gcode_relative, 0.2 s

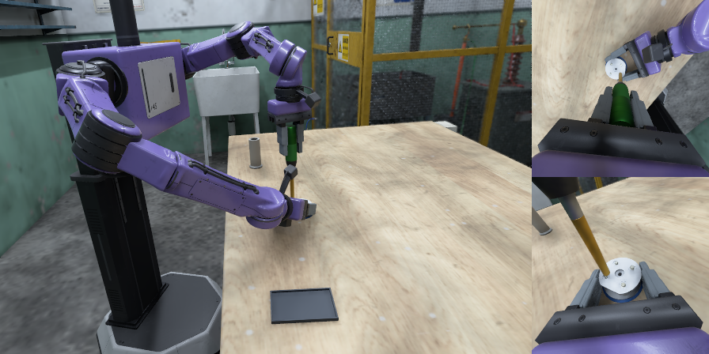R 542 -113 20, 21 88 -43, 97 -23 0, 65. L 524 -115 182, 0 0 -100, -80 -60 0, 30. Camera 683 -969 469, -24 89 -38, 97 24 -5

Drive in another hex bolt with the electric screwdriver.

T1 G91 G1 X0.0 Y0.0 Z0.0 A0.0 B0.0 C0.0 S60.2
T2 G91 G1 X-0.6 Y0.7 Z0.0 A0.0 B0.0 C0.0 S0.0
